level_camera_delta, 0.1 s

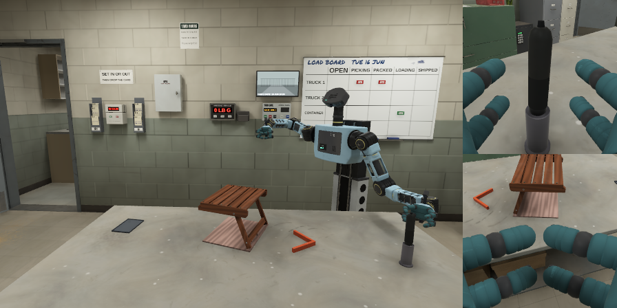R 217 215 1851, -30 34 -89, -95 1 32, 5, tips 19 -11 109, 19 10 109, -19 10 109, -19 -10 109. L 750 452 1048, -74 0 -68, -68 0 74, 56, tips 19 36 131, 19 -36 131, -19 -36 132, -19 36 131. Base. Camera 625, 0 18 98, 100 0 0

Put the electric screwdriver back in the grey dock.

R500500500500500500499t500500500i500500500m500500500r500500501 L500491500500500500501i500499500m500500500r500500500 B500500500
